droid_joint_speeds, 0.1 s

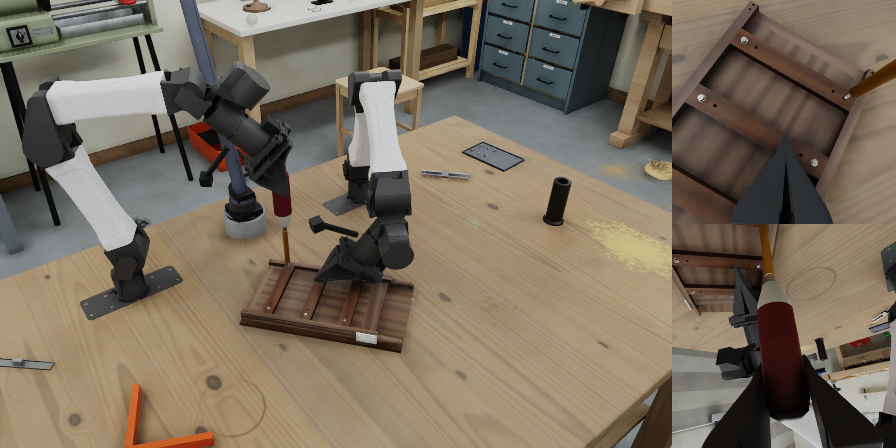R joints 61 -17 105 47 90 0, 219 -15 224, 35 62 -70, -87 49 0, 35. L joints 30 25 106 50 54 89, 301 7 44, -30 -51 -81, -86 51 0, 0. Camera 1027 -464 782, -67 47 -58, 59 81 -2

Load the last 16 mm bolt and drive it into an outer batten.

[0.00, -0.01, 0.06, -0.05, 0.00, 0.00, 0.60, 0.00, 0.00, 0.00, 0.00, 0.00, 0.00, 1.00]
